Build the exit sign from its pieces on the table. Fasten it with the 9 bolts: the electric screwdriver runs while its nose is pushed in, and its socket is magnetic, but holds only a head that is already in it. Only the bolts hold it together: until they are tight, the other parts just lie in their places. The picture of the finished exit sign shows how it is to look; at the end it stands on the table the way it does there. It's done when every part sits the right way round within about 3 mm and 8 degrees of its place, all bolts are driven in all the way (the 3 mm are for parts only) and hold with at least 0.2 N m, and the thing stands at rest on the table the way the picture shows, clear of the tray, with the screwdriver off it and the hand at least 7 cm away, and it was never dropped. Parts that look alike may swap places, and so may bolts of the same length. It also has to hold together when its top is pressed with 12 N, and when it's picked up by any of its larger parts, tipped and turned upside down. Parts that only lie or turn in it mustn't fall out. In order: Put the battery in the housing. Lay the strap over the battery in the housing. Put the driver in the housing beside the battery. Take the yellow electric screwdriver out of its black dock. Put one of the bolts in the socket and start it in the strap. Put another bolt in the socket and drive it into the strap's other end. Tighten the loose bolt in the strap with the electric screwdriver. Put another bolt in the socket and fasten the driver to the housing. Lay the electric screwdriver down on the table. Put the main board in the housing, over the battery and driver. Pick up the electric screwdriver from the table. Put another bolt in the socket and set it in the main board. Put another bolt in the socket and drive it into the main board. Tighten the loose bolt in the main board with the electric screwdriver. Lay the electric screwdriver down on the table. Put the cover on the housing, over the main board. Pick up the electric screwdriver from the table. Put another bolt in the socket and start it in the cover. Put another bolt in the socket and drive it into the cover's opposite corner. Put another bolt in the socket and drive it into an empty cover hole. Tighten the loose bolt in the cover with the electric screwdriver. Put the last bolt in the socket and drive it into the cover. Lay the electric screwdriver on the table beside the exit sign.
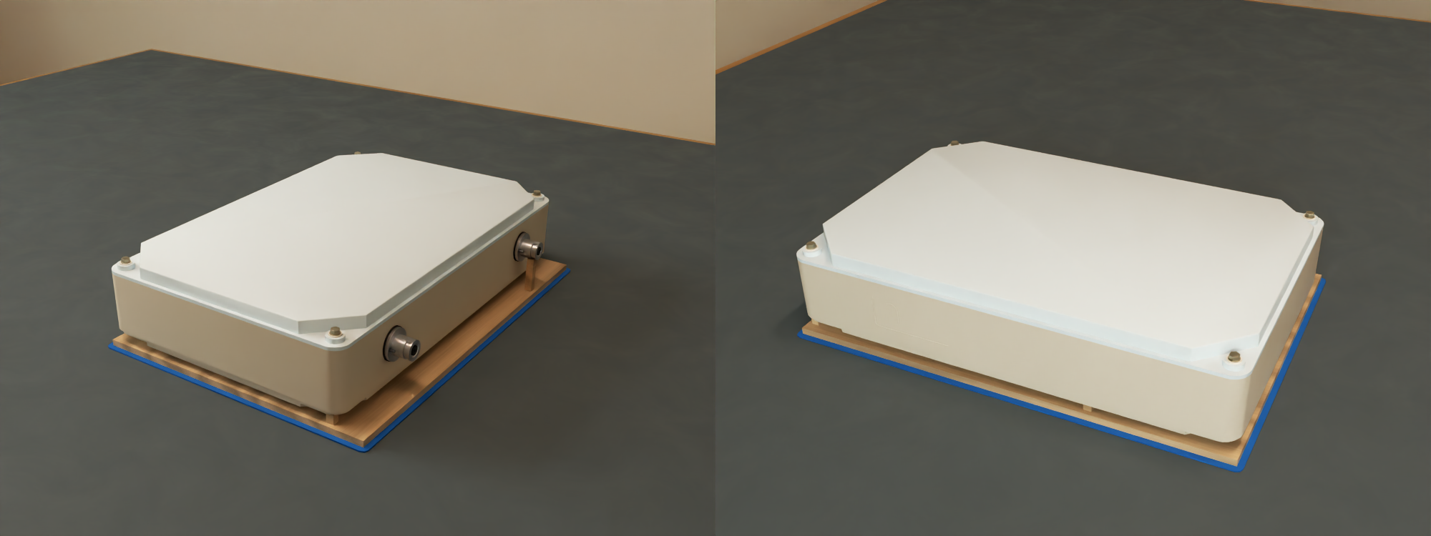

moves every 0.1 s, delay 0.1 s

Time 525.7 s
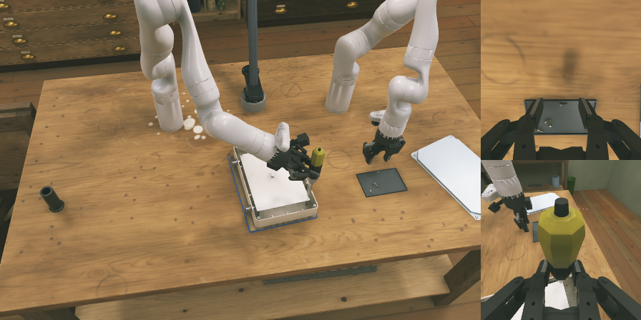C552 R553728416582557498498499400032e456622455 L618770456501600499598499518056e630619490

R500505500 L500518502
R500504500 L498519501
R500502499 L498515498
L500509495
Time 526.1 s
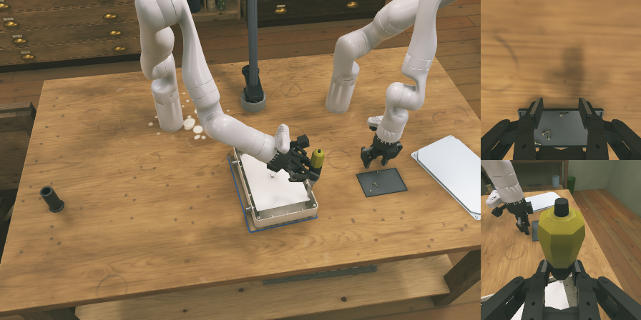C552 R553730416582557498498499400032e456623454 L617777456501600500598499518056e630622484

L502504490
L503501483e501505493
L504500478
L506499467
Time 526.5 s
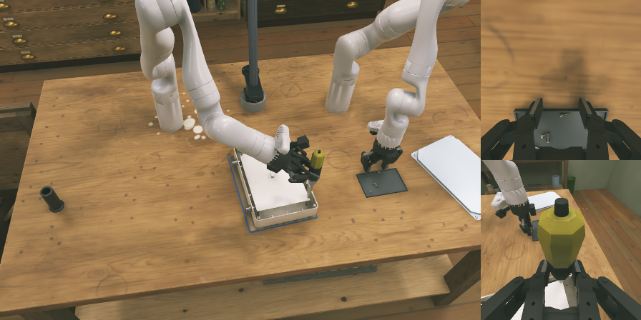C552 R553730416582557498498499400032e456623454 L618779453501600501598499518056e630625480

L507498462
L507498460
L505499465
L505500469
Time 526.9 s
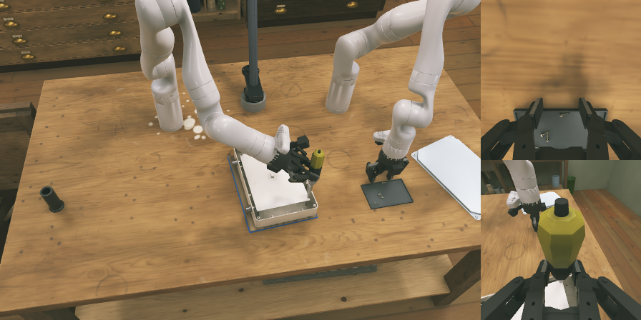C552 R553730416582558498498499400032e456623454 L620779441501600501598499518056e633628476

L504500476
L502499484
L501499490
hold
